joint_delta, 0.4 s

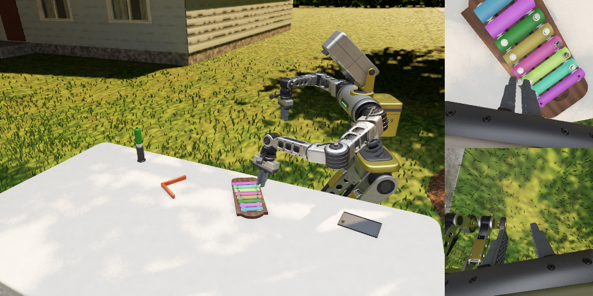R joints 84 80 -80 123 -89 94 25, 348 -330 153, 1 0 -100, 31 -95 0, 40. L joints 73 49 -81 93 -114 83 -87, 515 270 61, 19 11 -98, 73 -67 7, 11. Torso joints 350. Base. Camera 605 1526 835, 6 -90 -43, -100 -6 -2

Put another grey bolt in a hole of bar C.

R500500500500500500500500 L539312449324372505506497 B500500500
